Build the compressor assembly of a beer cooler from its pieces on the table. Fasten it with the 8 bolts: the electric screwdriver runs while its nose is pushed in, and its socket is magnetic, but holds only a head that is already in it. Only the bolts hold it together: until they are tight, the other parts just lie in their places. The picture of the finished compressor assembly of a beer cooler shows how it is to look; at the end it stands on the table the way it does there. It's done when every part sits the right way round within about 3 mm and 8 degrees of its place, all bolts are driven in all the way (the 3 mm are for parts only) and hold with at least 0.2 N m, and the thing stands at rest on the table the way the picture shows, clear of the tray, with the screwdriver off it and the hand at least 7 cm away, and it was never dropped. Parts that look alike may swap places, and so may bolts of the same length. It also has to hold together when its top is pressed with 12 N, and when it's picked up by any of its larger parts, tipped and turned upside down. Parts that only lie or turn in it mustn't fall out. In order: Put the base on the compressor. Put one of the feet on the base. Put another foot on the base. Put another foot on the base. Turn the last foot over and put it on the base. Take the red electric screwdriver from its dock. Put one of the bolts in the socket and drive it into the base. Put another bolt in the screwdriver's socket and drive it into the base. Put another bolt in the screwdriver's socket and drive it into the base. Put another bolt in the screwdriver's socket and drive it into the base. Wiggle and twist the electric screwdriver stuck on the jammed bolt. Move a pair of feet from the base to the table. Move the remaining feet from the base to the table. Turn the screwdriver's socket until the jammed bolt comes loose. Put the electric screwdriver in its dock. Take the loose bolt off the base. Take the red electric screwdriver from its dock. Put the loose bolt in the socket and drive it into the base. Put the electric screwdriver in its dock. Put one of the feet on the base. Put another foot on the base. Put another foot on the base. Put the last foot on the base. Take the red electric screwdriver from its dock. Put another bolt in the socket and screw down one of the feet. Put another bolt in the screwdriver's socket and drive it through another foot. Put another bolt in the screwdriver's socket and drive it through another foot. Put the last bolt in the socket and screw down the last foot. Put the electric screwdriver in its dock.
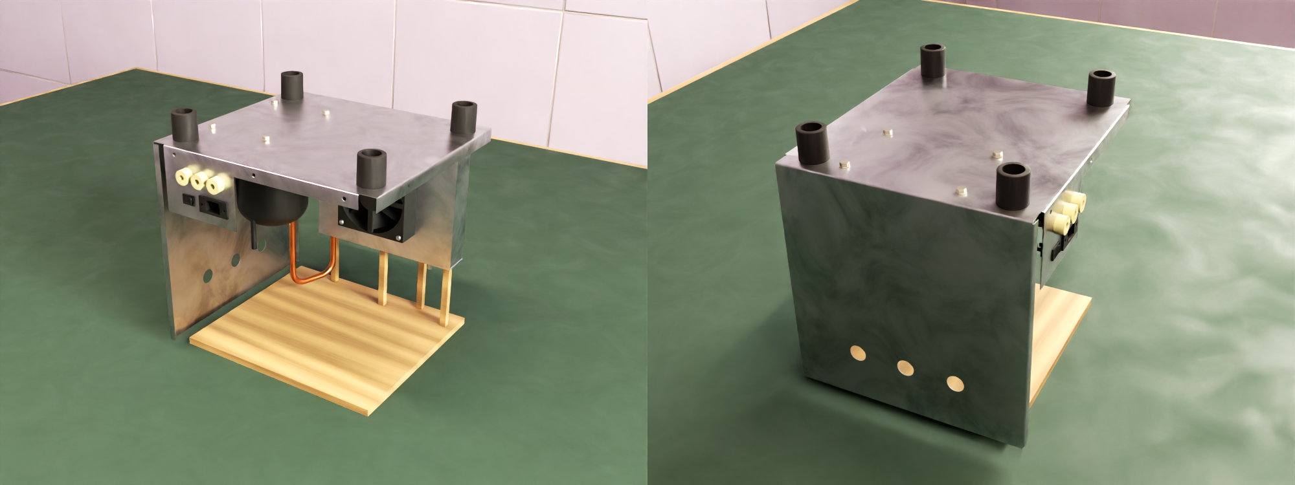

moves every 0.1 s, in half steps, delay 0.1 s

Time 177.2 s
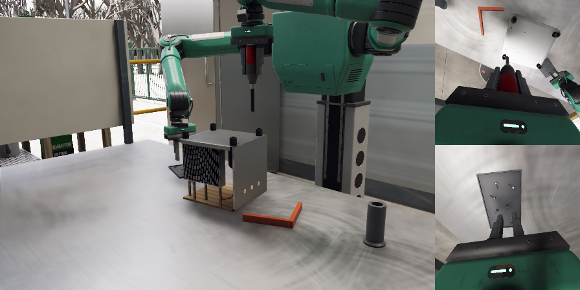C514 R465603601500600500409500459020e454501680 L522521535501600500418500557034e595482485

R503524500499510501500e499510487 L451498565500530503500e430496536
R504522502499504501500 L460498554501524501500
R503516500 L475498538501516501500
R503510500 L486498523500510500500
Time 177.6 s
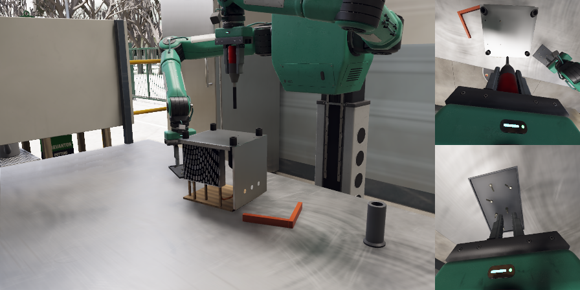C514 R465608601500600500406500465020e454503679 L511521549500600500431500572034e582481492

L495496510500506500500
hold
hold
hold
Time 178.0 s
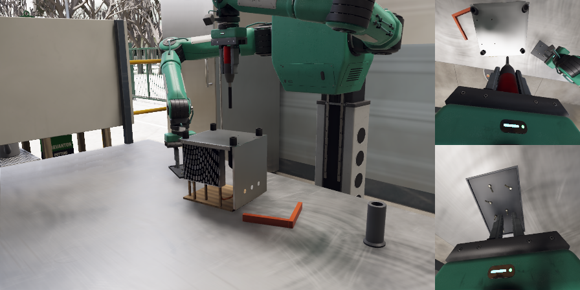C514 R465609601500600500406500465020e454503679 L510521551500600500434500575034e581481493

hold
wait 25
R503498500500500500496
hold
R501500499
